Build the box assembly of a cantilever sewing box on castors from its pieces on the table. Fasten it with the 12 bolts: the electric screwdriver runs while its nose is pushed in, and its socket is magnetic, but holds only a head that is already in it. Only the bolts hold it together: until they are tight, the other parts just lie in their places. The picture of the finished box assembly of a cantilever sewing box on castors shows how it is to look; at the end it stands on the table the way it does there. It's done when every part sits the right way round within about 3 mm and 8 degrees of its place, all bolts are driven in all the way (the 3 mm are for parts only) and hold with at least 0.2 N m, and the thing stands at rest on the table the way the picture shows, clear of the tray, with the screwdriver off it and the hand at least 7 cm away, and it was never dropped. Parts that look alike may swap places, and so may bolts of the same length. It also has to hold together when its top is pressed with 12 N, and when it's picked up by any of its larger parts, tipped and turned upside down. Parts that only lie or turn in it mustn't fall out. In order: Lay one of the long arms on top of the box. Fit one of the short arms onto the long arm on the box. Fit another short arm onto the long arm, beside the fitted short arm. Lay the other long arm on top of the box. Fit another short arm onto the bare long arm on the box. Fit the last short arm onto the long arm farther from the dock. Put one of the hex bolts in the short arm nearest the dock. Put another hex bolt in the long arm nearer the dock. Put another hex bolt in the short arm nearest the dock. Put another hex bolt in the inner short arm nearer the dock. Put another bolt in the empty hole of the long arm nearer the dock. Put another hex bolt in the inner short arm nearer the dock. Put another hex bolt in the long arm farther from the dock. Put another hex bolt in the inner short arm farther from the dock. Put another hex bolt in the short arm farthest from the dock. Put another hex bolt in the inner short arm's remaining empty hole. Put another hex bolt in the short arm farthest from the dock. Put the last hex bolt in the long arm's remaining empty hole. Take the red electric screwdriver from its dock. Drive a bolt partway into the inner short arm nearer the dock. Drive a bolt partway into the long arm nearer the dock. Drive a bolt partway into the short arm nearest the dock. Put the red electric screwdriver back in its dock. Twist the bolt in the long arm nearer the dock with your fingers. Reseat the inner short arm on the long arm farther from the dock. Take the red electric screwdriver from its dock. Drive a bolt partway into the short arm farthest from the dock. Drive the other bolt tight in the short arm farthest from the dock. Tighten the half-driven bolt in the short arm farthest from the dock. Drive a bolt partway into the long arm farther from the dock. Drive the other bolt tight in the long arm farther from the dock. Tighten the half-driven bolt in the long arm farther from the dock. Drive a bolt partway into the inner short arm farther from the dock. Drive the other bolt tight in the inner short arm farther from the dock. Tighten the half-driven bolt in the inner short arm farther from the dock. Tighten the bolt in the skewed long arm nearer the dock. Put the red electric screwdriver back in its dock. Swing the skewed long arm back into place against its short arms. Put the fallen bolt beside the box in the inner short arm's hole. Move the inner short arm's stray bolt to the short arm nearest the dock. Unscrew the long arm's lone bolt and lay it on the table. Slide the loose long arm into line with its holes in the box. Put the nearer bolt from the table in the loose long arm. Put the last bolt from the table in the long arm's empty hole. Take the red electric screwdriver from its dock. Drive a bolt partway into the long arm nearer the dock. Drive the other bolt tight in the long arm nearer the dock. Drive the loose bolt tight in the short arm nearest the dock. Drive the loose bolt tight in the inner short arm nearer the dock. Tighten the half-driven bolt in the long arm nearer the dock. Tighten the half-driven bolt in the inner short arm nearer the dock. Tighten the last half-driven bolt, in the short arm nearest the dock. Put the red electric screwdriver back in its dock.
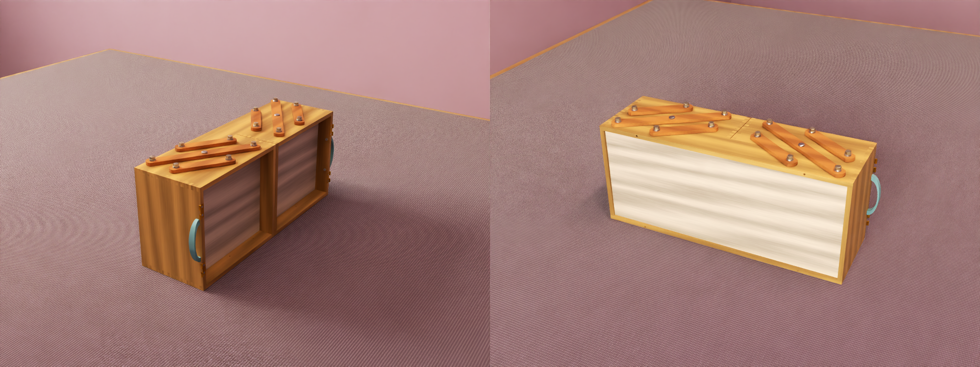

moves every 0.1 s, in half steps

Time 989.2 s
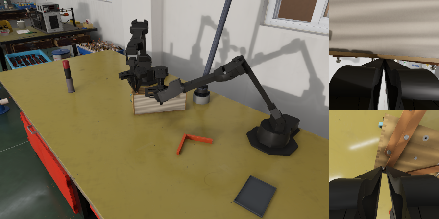C530 R464634518500600499585500553006 L497639530495540592400496497000

hold
hold
hold
hold
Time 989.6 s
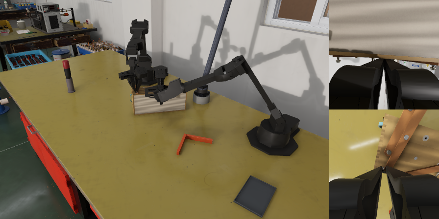C530 R464634518500600499585500553006 L497639530495540592400496497000

hold
hold
hold
hold
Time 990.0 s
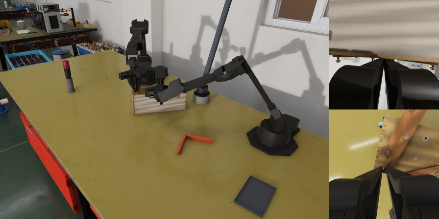C530 R464634518500600499585500553006 L497639530495540592400496497000

hold
hold
hold
hold
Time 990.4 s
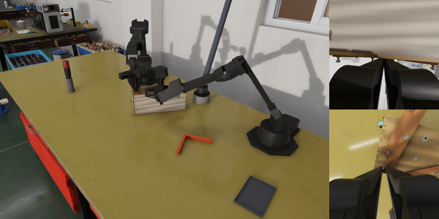C530 R464634518500600499585500553006 L497639530495540592400496497000

hold
hold
hold
hold
